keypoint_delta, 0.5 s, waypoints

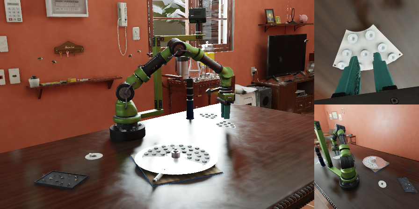R 340 420 1609, 0 100 1, -21 0 98, 25. Camera 1228, -1 21 98, 100 3 0

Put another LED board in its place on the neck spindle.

R502532496500500498499501498
